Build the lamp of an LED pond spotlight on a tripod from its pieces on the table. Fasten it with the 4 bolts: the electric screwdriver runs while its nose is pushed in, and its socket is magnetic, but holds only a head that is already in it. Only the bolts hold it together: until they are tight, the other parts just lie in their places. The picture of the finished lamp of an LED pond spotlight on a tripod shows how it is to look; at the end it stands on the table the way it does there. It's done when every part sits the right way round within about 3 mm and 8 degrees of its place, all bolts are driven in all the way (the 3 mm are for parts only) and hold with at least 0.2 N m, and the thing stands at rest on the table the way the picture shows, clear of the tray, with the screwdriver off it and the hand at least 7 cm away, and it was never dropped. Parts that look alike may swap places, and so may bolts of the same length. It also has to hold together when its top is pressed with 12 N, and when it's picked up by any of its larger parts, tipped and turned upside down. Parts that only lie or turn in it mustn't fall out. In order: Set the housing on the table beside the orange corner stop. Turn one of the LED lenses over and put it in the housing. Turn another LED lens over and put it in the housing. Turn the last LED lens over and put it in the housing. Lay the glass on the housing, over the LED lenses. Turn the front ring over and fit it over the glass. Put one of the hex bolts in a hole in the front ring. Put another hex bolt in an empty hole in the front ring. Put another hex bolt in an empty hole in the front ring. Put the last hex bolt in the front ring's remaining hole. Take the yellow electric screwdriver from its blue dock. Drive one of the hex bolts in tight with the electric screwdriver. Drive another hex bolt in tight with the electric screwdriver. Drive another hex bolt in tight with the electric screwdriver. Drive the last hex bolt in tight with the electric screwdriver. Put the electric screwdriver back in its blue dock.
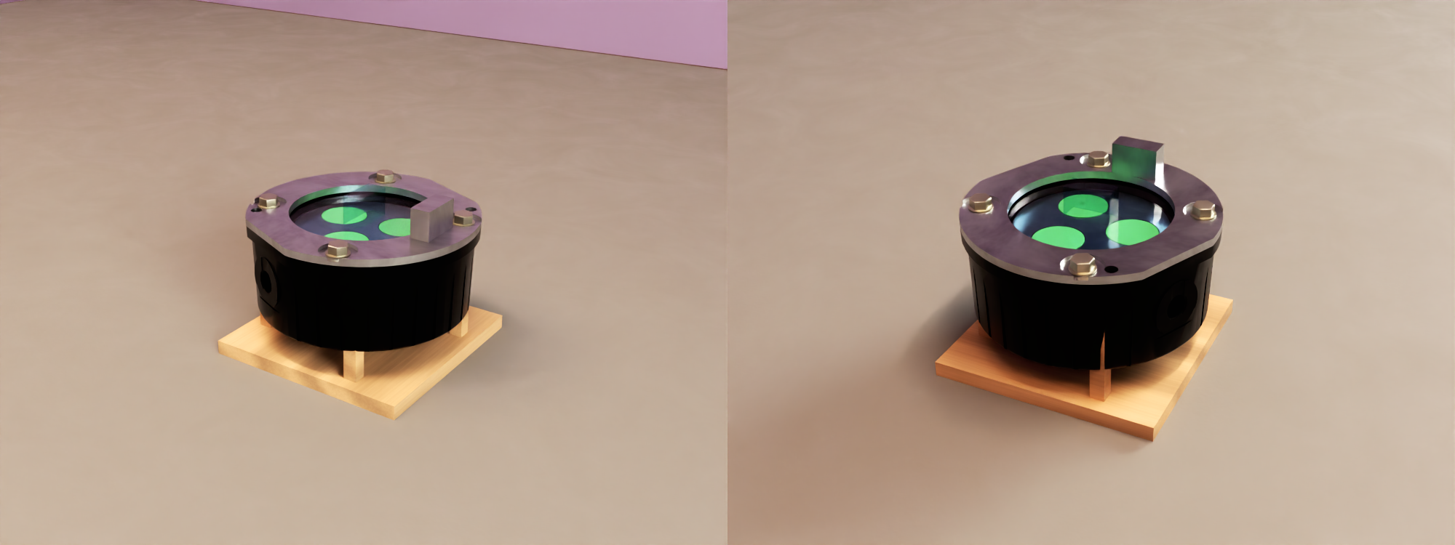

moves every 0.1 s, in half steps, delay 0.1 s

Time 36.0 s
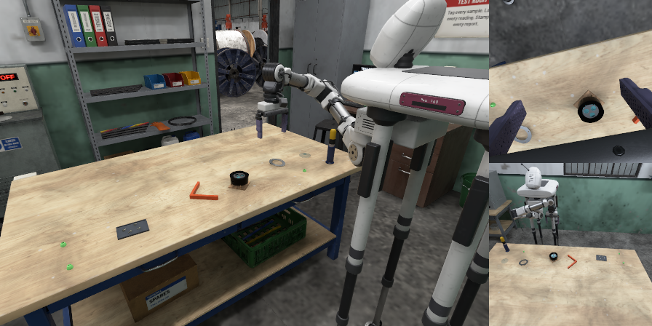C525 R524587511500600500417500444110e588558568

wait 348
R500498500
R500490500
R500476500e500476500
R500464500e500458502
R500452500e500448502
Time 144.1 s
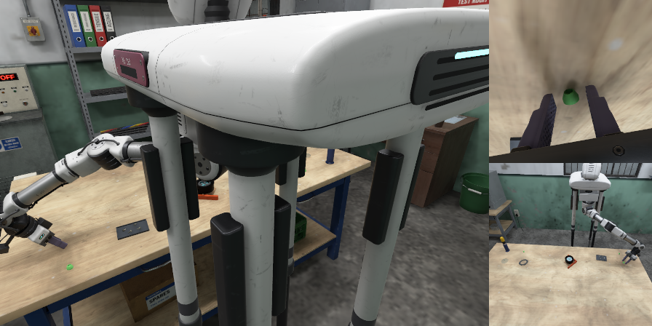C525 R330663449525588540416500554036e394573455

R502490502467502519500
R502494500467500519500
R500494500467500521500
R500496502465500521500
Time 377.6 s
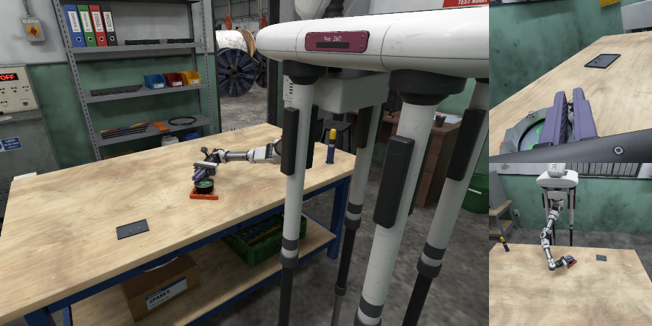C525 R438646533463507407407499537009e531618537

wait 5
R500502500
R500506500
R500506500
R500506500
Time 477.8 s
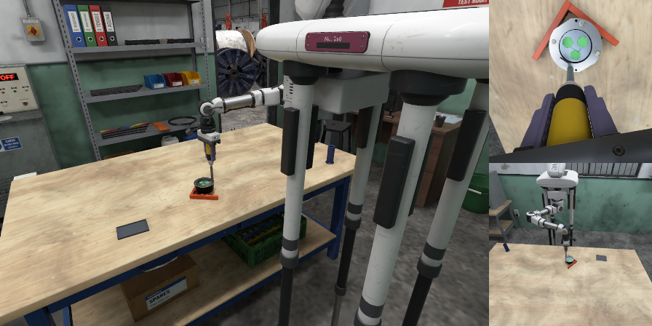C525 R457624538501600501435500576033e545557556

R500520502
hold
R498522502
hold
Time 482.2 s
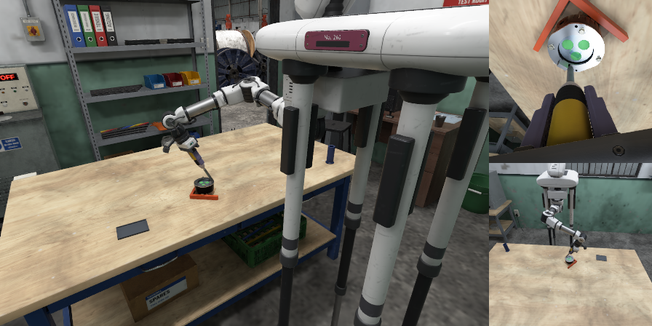C525 R445627535546588512440521577033e502549544

R510480504498500514500
R516470504495500520500
R510470502493500522500
R494476500493500526500
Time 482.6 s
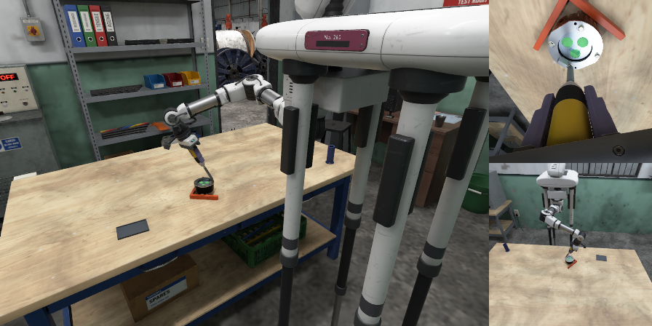C525 R447623536536593510438516577033e513545548

R480482497493500528500
R476486495491502530500
R476492495491502530500
R478500497493500528500
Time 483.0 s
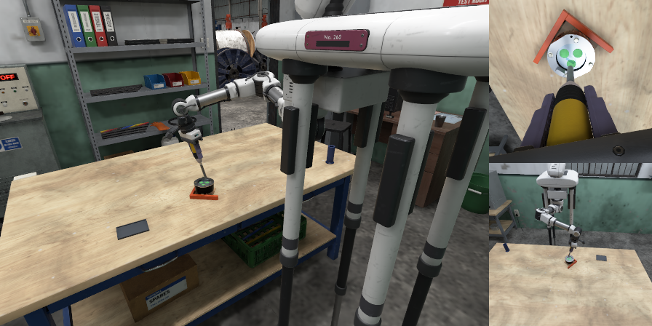C525 R444619535519598505436508576033e520545551

R482504497493500524500
R486502498495500518500
R492500500498500510500
hold
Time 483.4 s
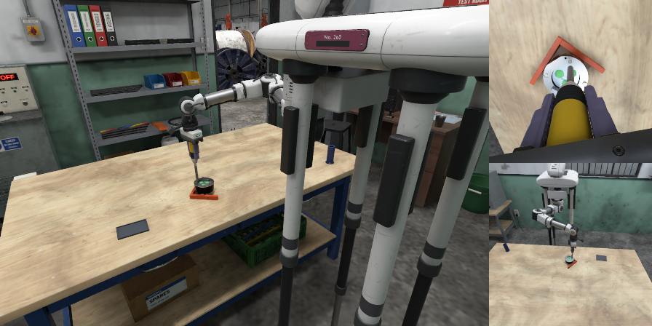C525 R440620535501600501435500576033e527547553

R500500498
hold
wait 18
R500500498
R496504498
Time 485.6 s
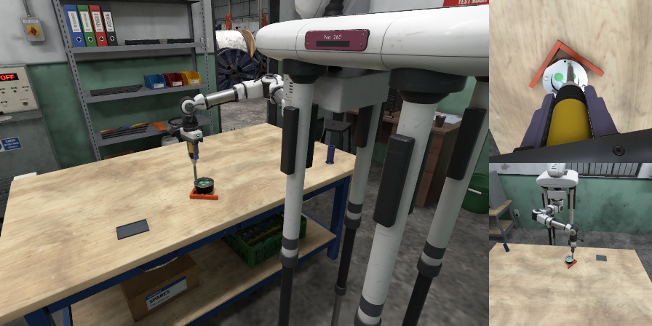C525 R439620535500600500435500576033e527548553

R494506496
R496506496498500500500
R498502496
hold
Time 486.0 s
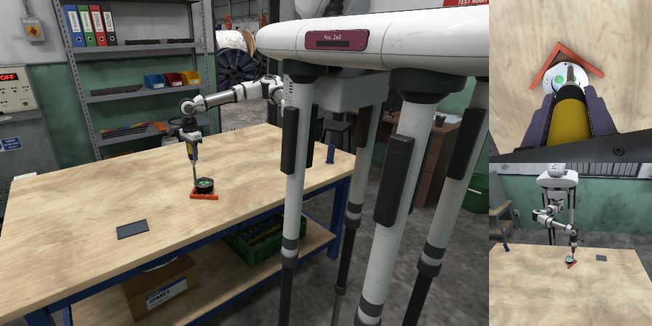C525 R438621534500600500435500576033e526549553

hold
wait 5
R500498502
hold
hold
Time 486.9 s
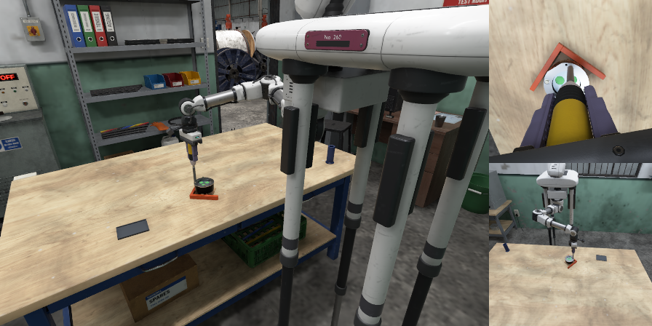C525 R438621534500600500435500576033e526549553

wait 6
R500500500
R500504500
R500504500
R500504500
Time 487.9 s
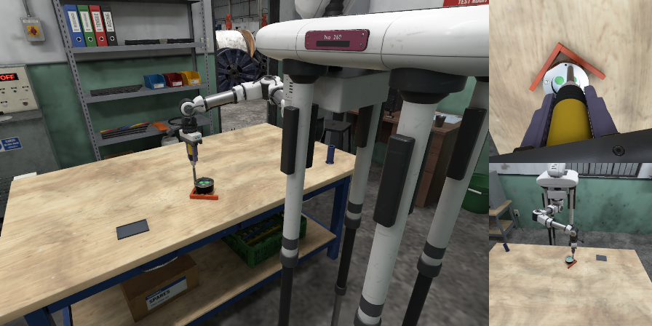C525 R438622534500600499435500576033e526549553

R500504500
R500504500
R500506500
hold
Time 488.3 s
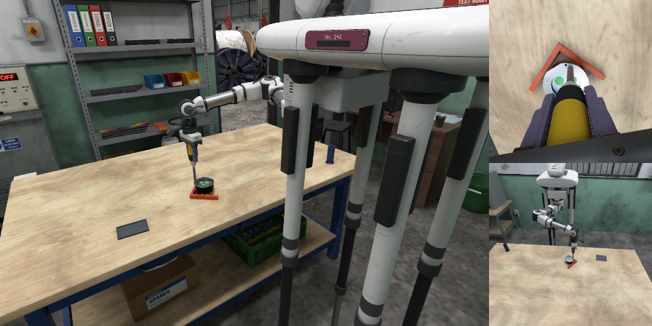C525 R438622534500600500435500576033e526549553

hold
hold
R500506500
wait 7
R500510500
R500516500
R500518500
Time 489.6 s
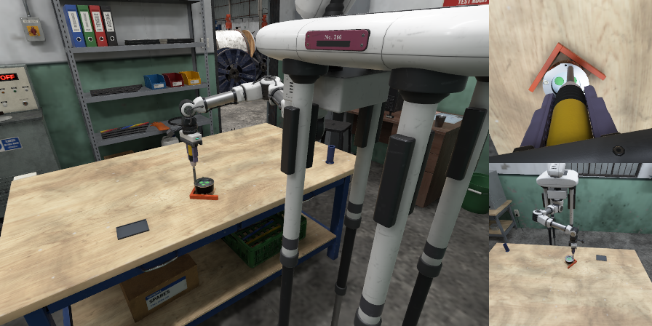C525 R438623534500600500435500576033e526550553

R500516500
R500516502
R500520502
R500522502
